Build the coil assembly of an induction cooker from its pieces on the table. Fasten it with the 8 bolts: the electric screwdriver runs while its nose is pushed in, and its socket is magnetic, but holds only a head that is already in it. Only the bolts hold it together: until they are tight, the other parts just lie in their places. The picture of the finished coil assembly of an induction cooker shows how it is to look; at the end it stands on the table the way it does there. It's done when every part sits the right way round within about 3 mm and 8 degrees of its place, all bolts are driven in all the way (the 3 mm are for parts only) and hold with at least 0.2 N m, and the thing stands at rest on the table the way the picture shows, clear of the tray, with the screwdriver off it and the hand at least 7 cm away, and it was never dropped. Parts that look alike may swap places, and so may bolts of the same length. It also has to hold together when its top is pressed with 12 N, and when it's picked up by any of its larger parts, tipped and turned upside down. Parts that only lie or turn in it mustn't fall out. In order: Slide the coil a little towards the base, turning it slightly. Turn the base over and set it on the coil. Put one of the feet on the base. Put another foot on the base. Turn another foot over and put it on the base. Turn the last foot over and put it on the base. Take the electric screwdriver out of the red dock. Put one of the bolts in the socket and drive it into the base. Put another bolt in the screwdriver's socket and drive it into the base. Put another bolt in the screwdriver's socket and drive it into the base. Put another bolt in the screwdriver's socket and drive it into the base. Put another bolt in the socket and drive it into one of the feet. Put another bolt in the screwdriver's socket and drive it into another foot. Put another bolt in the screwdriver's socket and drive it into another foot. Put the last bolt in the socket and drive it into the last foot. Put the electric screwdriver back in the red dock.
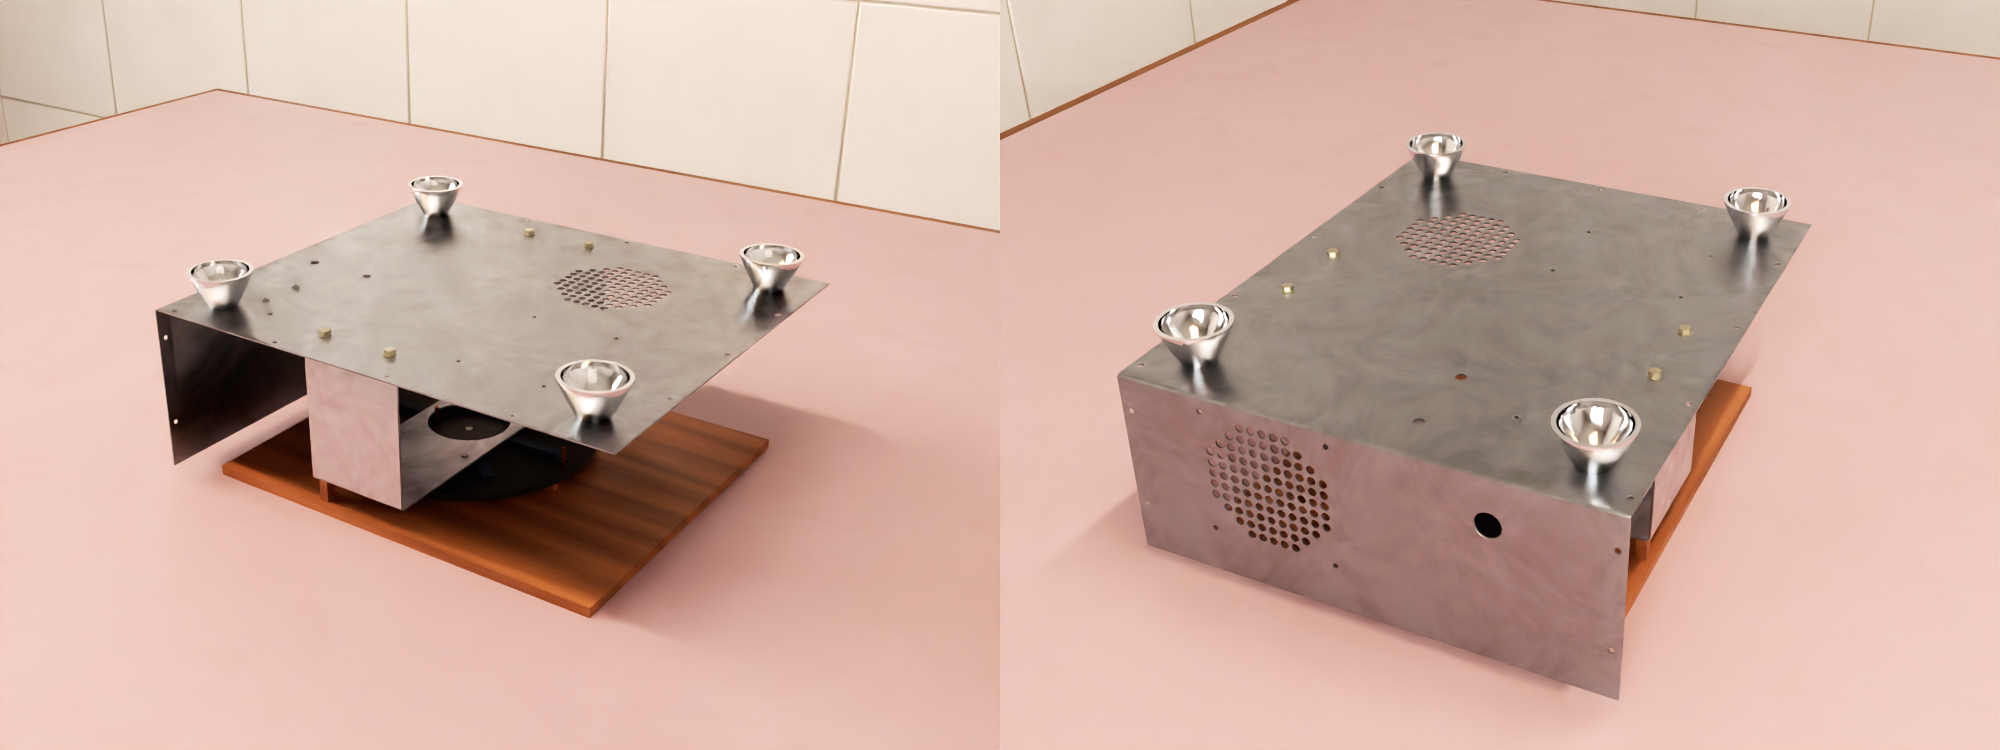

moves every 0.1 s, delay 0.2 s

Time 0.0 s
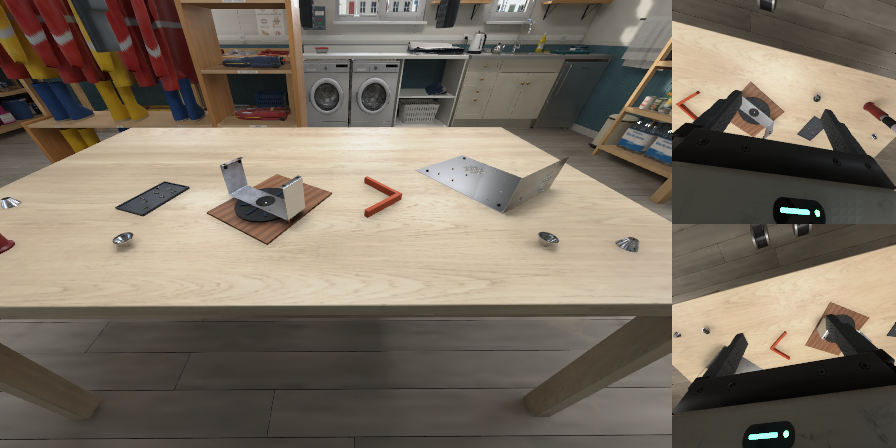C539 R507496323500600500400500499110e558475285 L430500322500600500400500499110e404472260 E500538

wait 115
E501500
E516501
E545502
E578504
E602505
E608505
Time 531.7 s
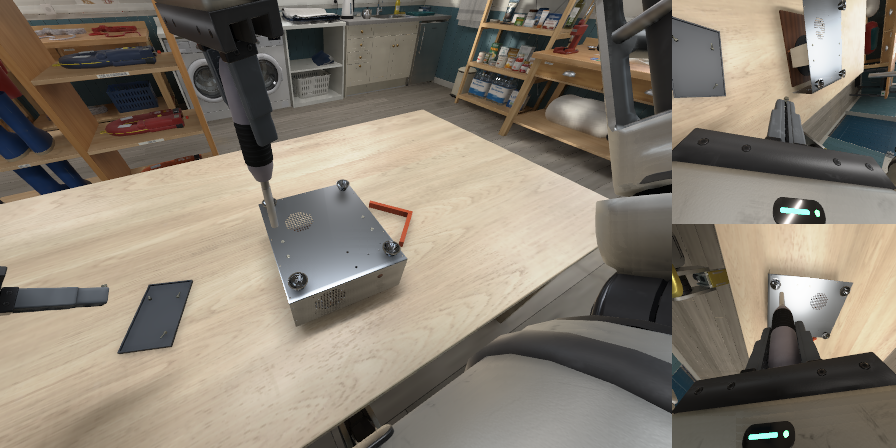C545 R476525314509599508432500573031e544478317 L423570292560566545579440483002e374534198 E473545

R469496475500490500500 L521494494533518502500
R469500478500491500500 L524498497534516503500
R469504481500491500500 L527502500533513504500
R473510486500492500500e473502490 L528507503530510504500
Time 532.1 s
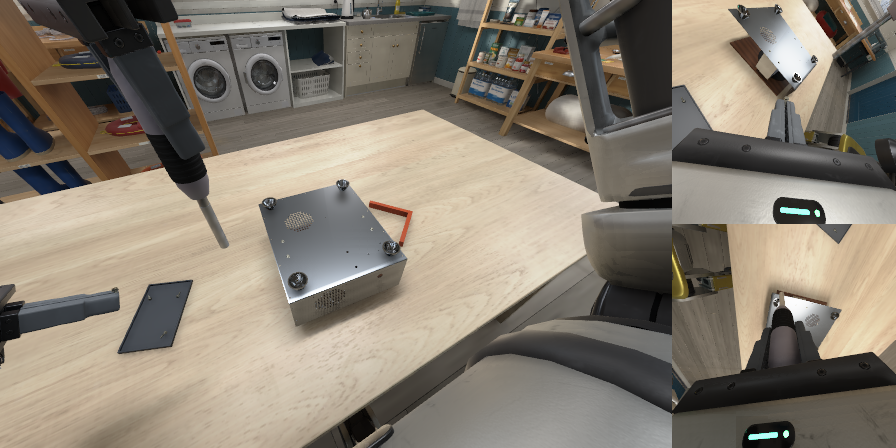C545 R462523302508599510422500562031e530475311 L432566289573544553568462438002e376535191 E473545

R478514489500493500500 L527509506525508503500e500518512
R485515493501496501500 L523509508518506502500
R491515497501498501500 L518507508511503502500
R496511499500499500500 L512504506505501501500
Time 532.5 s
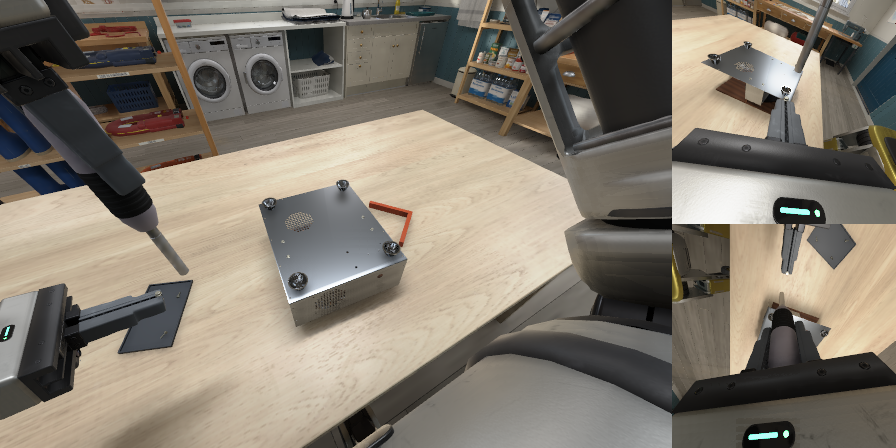C545 R451528296507599511415500553031e518477307 L444570291579524557559495420002e376542193 E473545

R499507499 L507502503
R500503499 L503502501
L501500500
hold
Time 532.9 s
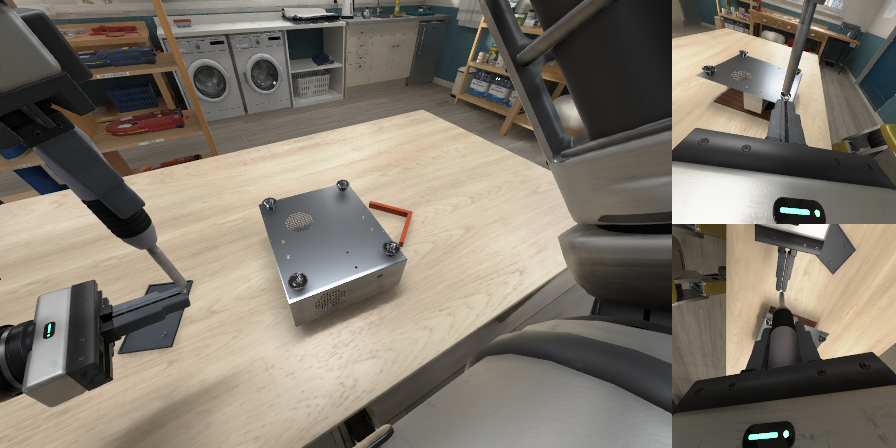C545 R449533295507599511414500552031e516478308 L449571294580521557558501419002e377547197 E473545

hold
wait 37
R500500498
R500501497
R499500497
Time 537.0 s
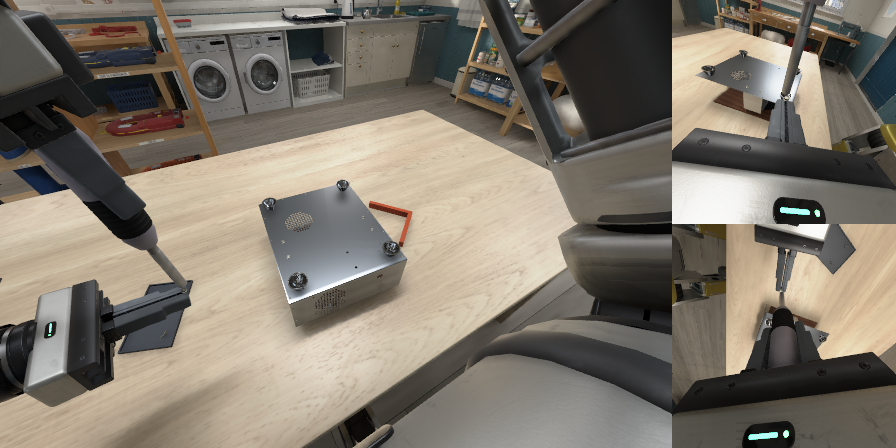C545 R449533295506599511414500552031e516478308 L449571294580521557558501419002e377547197 E473545

hold
R500500500
R501502501
R500502501
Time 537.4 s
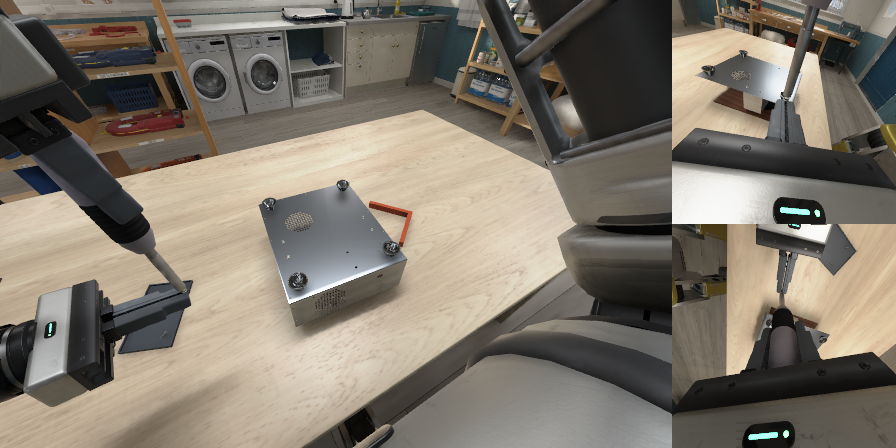C545 R449533294507599511414500552031e515478308 L449571294580521557558501419002e377547197 E473545

R499501500
R500501498
hold
R501500498
